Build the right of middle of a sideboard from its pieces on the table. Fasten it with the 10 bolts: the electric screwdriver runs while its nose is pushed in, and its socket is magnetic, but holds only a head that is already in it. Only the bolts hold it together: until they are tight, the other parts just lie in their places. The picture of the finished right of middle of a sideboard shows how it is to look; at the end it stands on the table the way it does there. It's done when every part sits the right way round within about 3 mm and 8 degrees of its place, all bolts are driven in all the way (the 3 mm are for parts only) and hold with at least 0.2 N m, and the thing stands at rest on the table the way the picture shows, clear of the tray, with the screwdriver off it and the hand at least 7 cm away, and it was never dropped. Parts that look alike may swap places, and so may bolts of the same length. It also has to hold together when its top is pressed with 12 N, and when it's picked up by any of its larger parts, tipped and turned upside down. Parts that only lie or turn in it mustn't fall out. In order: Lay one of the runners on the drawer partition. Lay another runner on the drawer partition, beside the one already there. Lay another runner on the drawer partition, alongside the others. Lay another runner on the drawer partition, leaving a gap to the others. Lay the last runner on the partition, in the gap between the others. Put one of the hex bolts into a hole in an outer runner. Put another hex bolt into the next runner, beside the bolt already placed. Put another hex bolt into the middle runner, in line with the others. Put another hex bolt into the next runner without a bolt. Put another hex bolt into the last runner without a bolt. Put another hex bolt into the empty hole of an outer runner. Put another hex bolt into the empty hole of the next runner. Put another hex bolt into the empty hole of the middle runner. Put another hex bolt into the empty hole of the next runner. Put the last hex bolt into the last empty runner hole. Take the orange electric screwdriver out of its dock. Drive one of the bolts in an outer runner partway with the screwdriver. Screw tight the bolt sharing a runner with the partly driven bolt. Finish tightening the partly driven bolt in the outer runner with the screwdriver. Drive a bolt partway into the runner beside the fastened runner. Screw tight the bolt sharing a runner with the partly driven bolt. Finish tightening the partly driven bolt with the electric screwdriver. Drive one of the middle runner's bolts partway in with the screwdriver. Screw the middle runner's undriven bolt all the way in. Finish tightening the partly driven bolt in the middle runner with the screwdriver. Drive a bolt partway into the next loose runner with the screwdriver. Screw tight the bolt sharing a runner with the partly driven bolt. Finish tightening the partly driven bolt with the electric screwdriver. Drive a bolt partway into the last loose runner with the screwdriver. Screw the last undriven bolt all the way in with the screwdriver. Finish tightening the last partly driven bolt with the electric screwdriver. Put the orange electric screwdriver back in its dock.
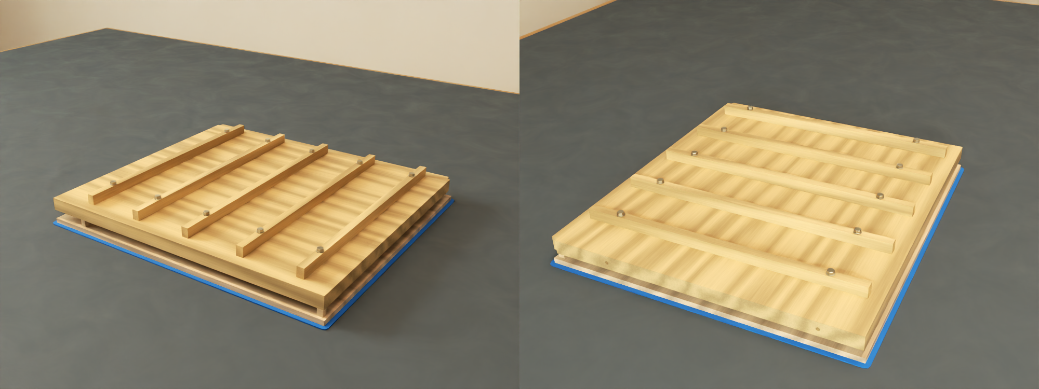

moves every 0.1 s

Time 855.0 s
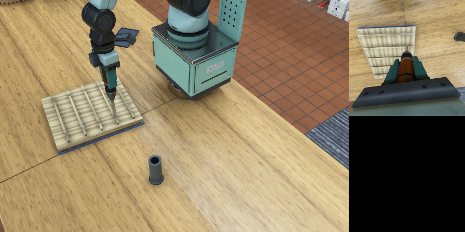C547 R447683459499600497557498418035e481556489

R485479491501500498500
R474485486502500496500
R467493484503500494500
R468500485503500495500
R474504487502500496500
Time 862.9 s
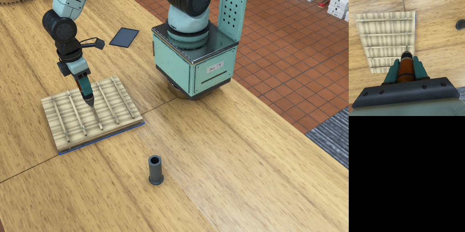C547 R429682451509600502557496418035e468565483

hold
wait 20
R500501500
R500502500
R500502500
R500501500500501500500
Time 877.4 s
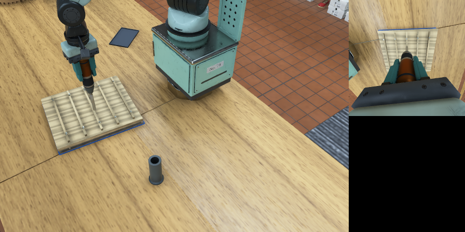C547 R429676462499600499418498442035e484559479

R481493542498500501500
R480496543498501501500
R480500544
R483503541499500501500
R485505540
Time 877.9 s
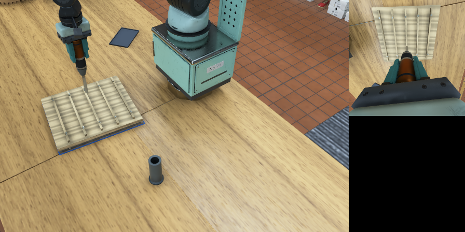C547 R419676484497600495418495443035e477557490

R487506535499500501500
R487507530499500501500
R491507520499500501500
R494508512
R498508505
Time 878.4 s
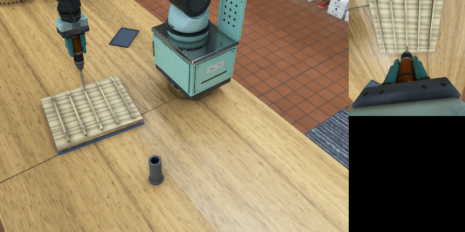C547 R414681496495600494418493443035e469559496

R499505502
R499502501
hold
R500499500
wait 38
R499500500
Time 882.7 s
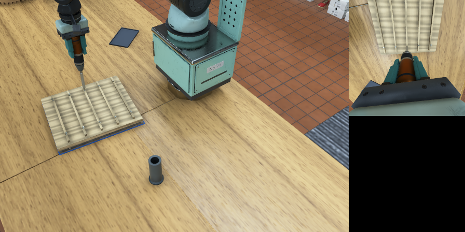C547 R414682497495600494418493443035e468560496

R498500500500500499500
R499500500
hold
hold
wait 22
R501499500500500501500
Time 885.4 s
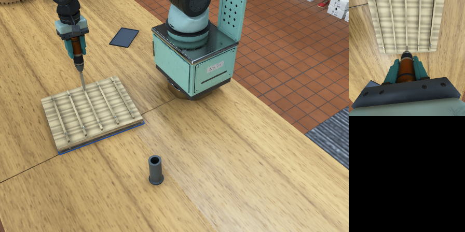C547 R414682497496600494418493443035e467560496

hold
R501499500
hold
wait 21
R498498500500500499500
hold
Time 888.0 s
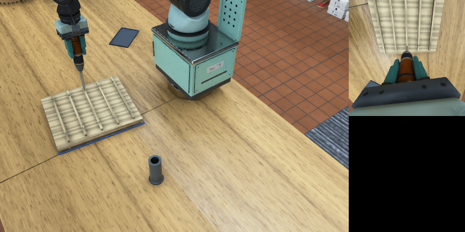C547 R413682496496600494418494443035e467560496

hold
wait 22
R500500500
R499502500
R500502500
hold
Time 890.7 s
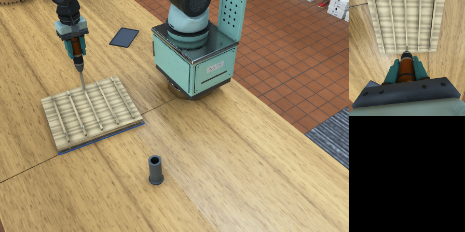C547 R413683497497600494418494443035e466561495

R500500500500492500500
R500500499501478501500
R500500499502469501500
R499500498502465501500
R498500497502465501500
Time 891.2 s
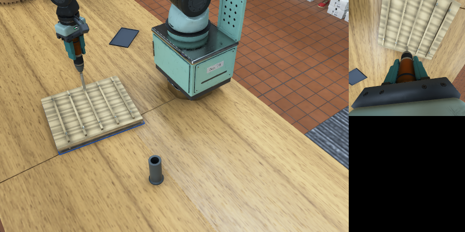C547 R413683496497600496448495415035e466561498

R498500496502466501500
R498500497501466500500
R499500497501466500500
R499500497501465500500
R498500497501466499500
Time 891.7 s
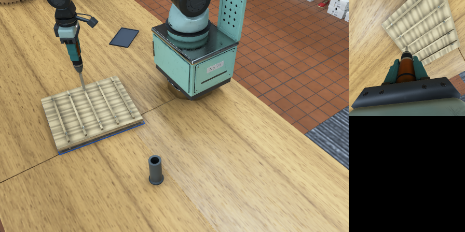C547 R412683495499600499511499401035e464561500

R498500497501466499500
R499500498500466500500
R500500498500474500500
R500500499500487500500
hold
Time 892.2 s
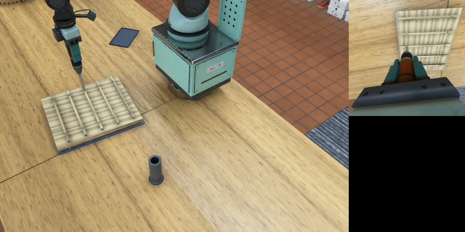C547 R412683494500600500557500418035e463561503

hold
R500499500
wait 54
R500500500
hold
R500501501
R500502501
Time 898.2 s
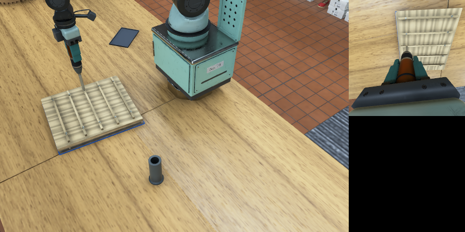C547 R412683494500600499557500418035e462561504

R500503501
R500504500
R500504500
hold
hold
